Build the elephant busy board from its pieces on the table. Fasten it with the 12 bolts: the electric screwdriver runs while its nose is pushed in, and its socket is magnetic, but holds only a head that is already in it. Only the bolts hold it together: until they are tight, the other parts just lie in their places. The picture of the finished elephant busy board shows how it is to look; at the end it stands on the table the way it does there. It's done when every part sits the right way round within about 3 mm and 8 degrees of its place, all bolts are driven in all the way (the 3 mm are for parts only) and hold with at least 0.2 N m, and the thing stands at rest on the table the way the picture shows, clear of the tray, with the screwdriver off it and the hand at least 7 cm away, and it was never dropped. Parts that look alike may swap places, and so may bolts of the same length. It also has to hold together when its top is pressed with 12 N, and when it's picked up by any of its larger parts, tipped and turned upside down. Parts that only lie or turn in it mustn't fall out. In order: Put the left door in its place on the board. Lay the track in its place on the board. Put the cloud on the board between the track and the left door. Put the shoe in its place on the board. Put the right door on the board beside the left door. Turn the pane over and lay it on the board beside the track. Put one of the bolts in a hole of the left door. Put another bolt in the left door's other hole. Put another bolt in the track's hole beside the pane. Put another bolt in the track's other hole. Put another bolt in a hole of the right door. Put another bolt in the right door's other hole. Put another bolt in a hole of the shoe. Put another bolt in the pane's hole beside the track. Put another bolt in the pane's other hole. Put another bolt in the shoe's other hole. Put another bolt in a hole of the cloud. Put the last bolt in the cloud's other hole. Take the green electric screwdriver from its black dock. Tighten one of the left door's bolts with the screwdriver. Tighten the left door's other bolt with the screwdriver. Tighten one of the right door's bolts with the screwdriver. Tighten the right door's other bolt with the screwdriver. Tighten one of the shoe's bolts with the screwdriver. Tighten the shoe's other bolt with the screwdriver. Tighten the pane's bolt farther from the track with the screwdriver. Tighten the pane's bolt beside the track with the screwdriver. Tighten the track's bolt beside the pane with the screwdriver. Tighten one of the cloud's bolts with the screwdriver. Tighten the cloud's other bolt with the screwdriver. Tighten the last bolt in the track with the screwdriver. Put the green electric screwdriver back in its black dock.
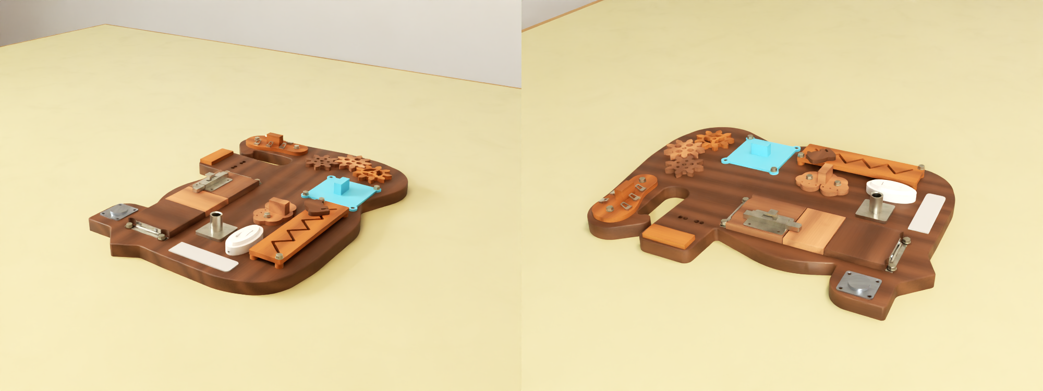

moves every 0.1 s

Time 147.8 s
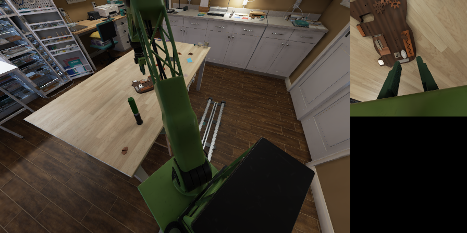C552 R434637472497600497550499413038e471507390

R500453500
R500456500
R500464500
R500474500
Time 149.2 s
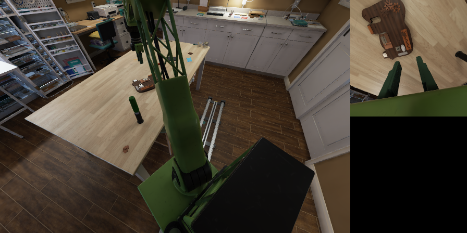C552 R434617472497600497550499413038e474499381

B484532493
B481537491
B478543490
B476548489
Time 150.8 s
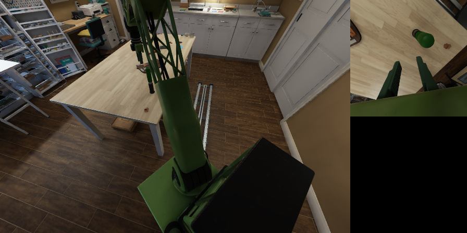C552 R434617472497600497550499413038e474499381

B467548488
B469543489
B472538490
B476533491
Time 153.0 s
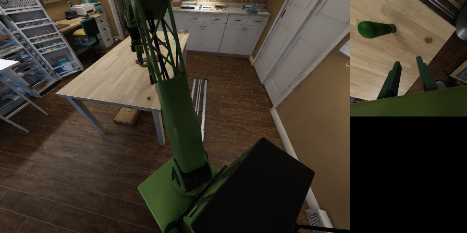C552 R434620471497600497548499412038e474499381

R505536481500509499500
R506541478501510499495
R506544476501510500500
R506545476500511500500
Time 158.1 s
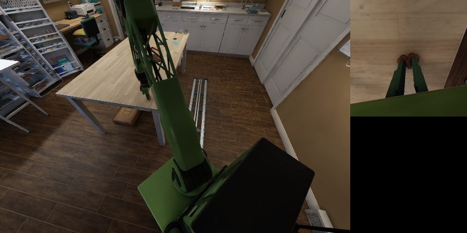C552 R441682442499600499504499400018e463515396

hold
hold
hold
hold
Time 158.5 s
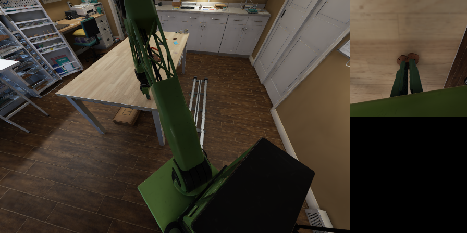C552 R441682442499600499504499400007e463515396

R500500500500500500497
hold
hold
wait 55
R500498500
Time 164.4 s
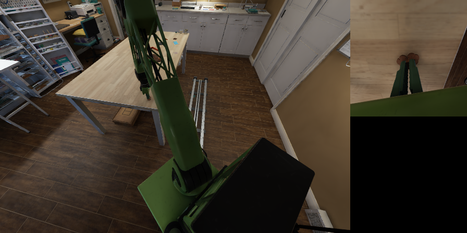C552 R441682442499600499504499400007e463515396

R500487500
R498475502500498500500
R492472509500492500500
R484478518500485500500
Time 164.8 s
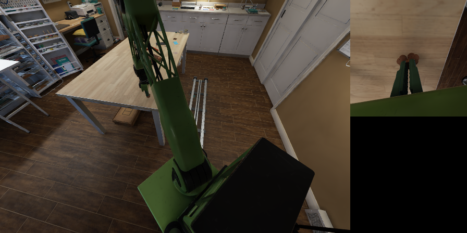C552 R440675443499600499507500400007e464511392

R476487527500478500500
R470493532500472500500
R468498535500470500500
R469498535500470500500
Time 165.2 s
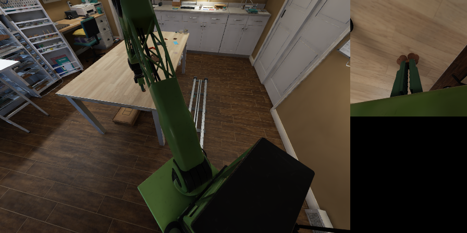C552 R429670456500600499546499411007e460515394

R469498535500470500500
R469499535500470500500
R470498536500470500500
R473498537500470501500
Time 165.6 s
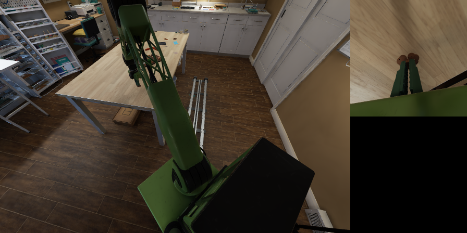C552 R416668472501600499580498440007e453524401

R480498539501470501500
R488498541501470501500
R495497543501469500500
R500499546500469500500
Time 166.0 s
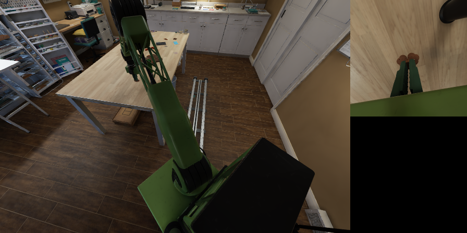C552 R411667490501600499598499481007e451534408

R503498547500470500500
R504499547501470500500
R504498547501470501500
R504499547501470501500
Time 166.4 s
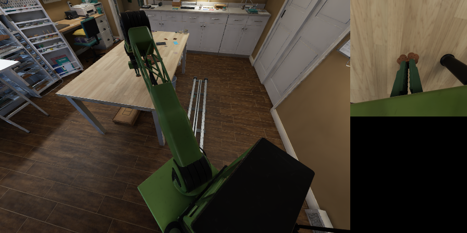C552 R413666511501600500597499525007e453547419

R504499544501471500500
R504498540501474500500
R503498531500480500500
R502500521500487500500
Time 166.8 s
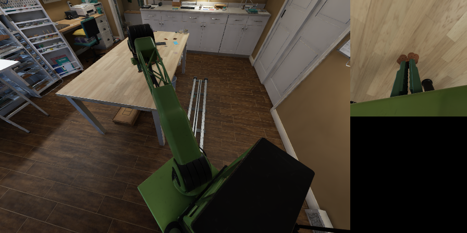C552 R414666528501600500581499559007e455561428

R501500510501493500500
hold
R500499500
hold
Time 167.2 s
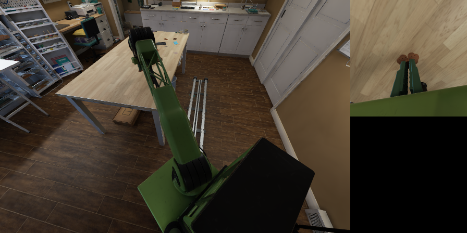C552 R414666531501600501577498564007e455563429

hold
R501500500 B501498500
B505492501
B513484501
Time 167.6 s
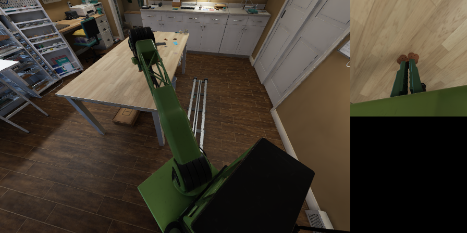C552 R415665531501600501577498564007e455563428

B521474502
B526465502
B531459503
B536454503
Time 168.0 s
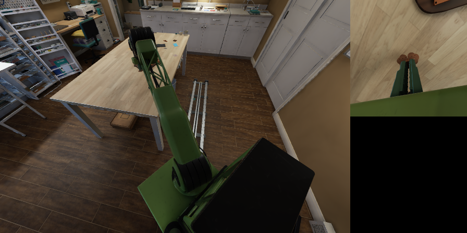C552 R415666531501600501577498564007e455563426

B539450504
B541447504
B540446504
B539448504
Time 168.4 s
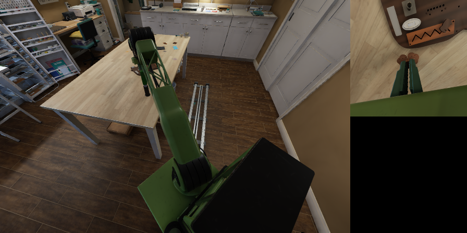C552 R415666531501600501577498564007e454563425

B537451503
B533455503
R501499500 B529461503
B523469502
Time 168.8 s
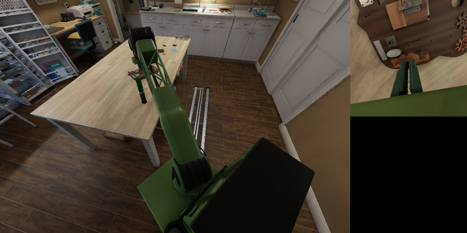C552 R415666531501600501577498564007e455563427

B517477502
B510487501
hold
hold
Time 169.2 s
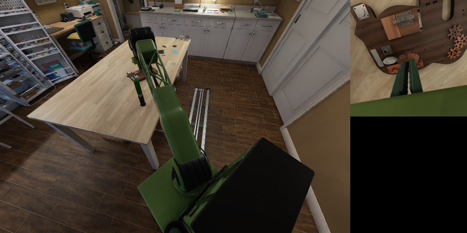C552 R415666531501600501577498564007e455563429

hold
hold
hold
hold
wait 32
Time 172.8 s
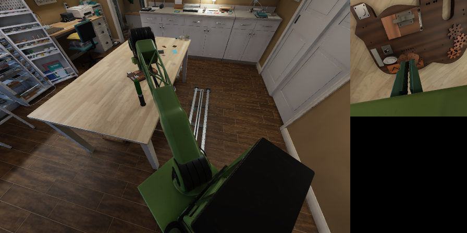C552 R415666531501600501577498564007e455563429

R500502500
R500511500
R500519500
R500522500500501501500
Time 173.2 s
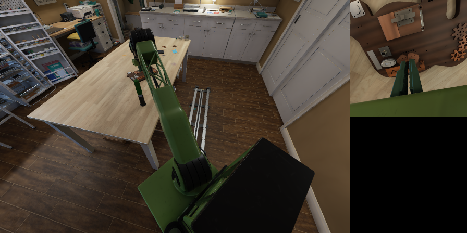C552 R415670531501600501577498564007e455565430

R500518500
R501513501
R500509500
R500505500
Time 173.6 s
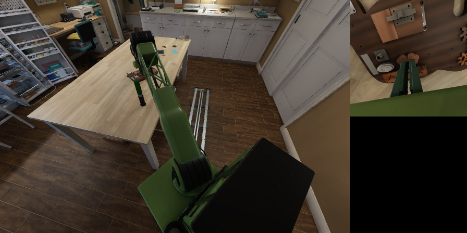C552 R415676531500600501577499563007e455568431

R500503500
hold
hold
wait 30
R500501500
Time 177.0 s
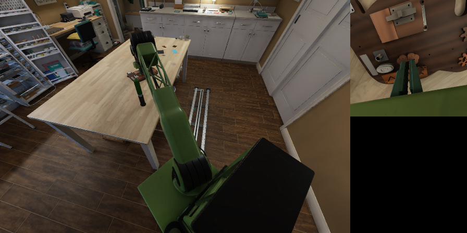C552 R415677531500600501577499563007e455568431

R499502500500499500500
R499504500500499501500
R500504500
R501503500
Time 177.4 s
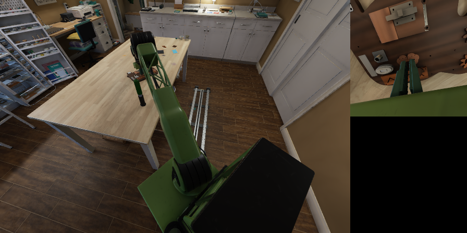C552 R414678531500600501577500564007e455568431

hold
hold
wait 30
R500501500500500500509
R500500500
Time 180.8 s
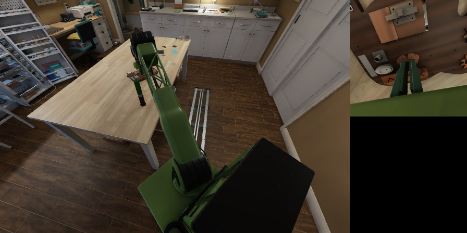C552 R415678531499600501577499564008e455568431

hold
hold
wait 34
R500498500
R500489500
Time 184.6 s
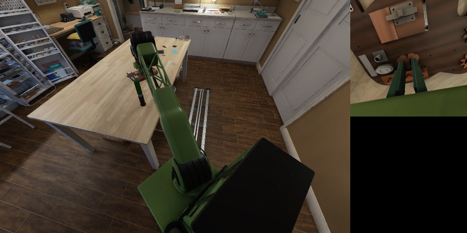C552 R415678531500600501577500564016e455568431

R500478499
R502469495
R506466489500499499516
R510469482499498499500
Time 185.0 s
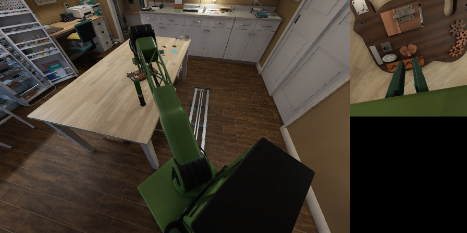C552 R416664528500600502576499565026e456560428

R512476478499498499500
R511485482499499499500
R508489487499499499500
R504495493
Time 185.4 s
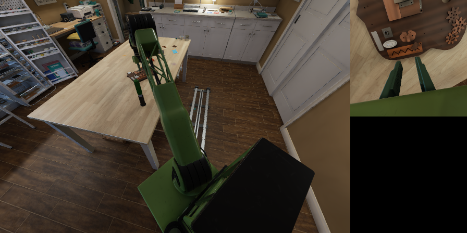C552 R420658521501600500575499566032e459548422

hold
hold
hold
hold
B501499500
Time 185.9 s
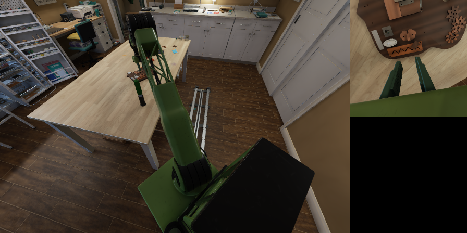C552 R420658520501600500575499566032e459548422

B503495500
B507490500
B511486500
B514481501
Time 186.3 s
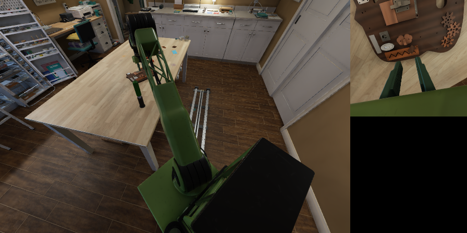C552 R420658520501600500575499566032e459548421

B517477501
B520472501
B523468501
B526465501
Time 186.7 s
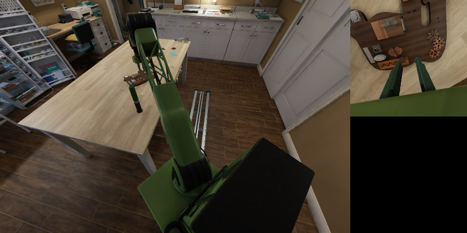C552 R420658521501600500575499566032e459548420

B528461501
B530458501
B533454501
B535451501
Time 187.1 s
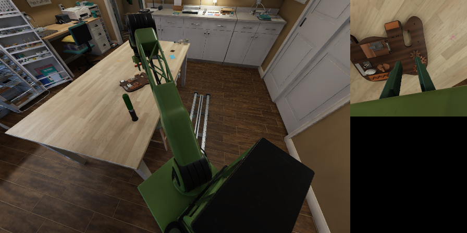C552 R420658520501600500575499566032e459548422

B538449501
B539446501
B540444502
B542442501
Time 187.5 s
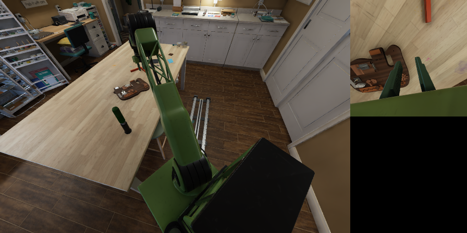C552 R420658521501600500575499566032e458548418

B542441501
B543440501
B543439502
B544438502
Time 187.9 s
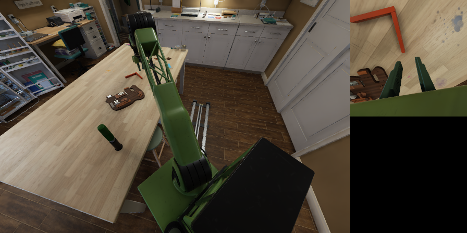C552 R420658520501600500575499566032e458548418

B544438502
B543439501
B543440501
B542441501
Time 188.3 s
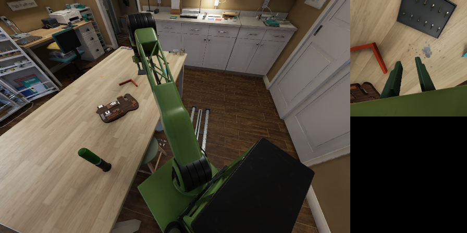C552 R420658520501600500575499566032e459548422

B541441502
B539443502
B538446502
B537448501
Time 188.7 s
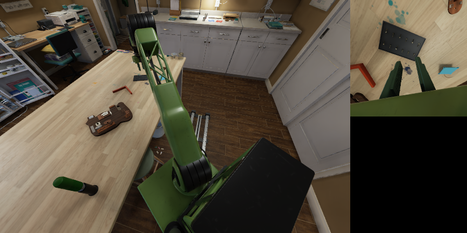C552 R420658520501600500575499566032e458548419

B534450501
B532453501
B530457501
B528461501
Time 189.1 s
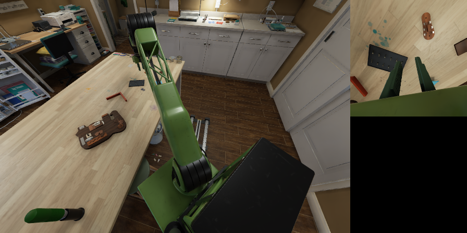C552 R420658520501600500575499566032e458548419

B525464501
B522468501
B519472501
B516476500
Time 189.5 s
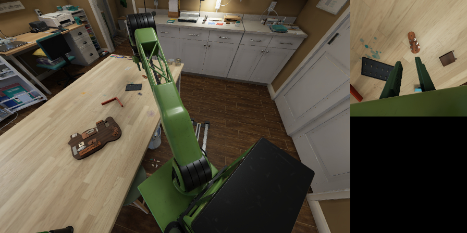C552 R420658520501600500575499566032e459548420

B513481500
B510485500
B507490501
B504495500
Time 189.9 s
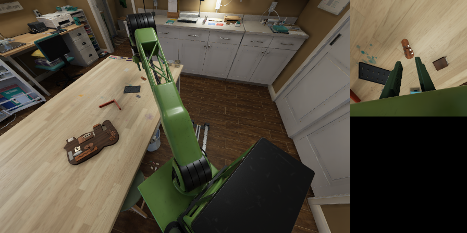C552 R420658520501600500575499566032e459548421

hold
hold
hold
hold
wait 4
